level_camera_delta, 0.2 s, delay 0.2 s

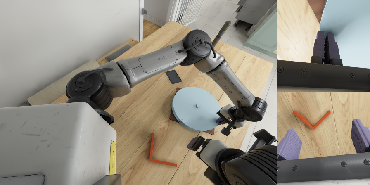R 199 353 -12, 12 98 12, 70 0 -71, 94. L 431 560 150, -1 100 1, -57 -1 82, 5. Base. Camera 627, 0 87 50, 100 0 0

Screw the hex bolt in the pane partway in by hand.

R500500500 L500502500499602500495 B500500500
